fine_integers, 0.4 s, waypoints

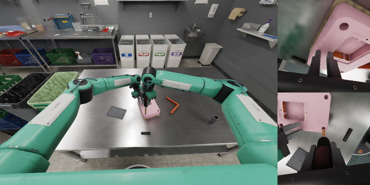R 529 -67 218, -1 0 -100, -87 -50 0, 30. L 618 -45 86, -43 -25 -87, 50 -87 0, 14. Base. Camera 138 -3 709, 70 -2 -72, -3 -100 0
52851,-6658,21826,27187,-15731,-119,2974,61824,-4490,8557,28118,7517,-7483,1375,0,0,0

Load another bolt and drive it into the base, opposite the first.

52980,-6884,20438,27187,-15731,-121,956,61810,-4475,8589,28120,7518,-7482,1375,-3,16,3
